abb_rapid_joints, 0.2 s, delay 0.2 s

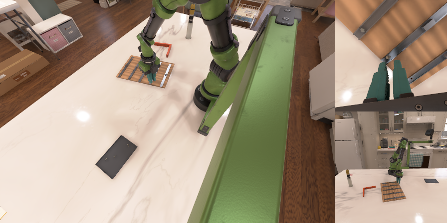R joints -57 30 -55 126 25 48 164, 325 55 42, 1 -1 -100, -34 -94 0, 13. Camera 12 442 530, 24 -44 -87, -88 -48 0
MoveAbsJ [-57.3,30.1,-54.8,126.2,25.1,47.8,163.8], vmax, fine, tool0;
g_MoveTo 12.7;

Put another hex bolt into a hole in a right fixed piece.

MoveAbsJ [-58.0,29.6,-55.3,126.6,24.5,47.9,163.9], vmax, fine, tool0;
g_MoveTo 12.2;
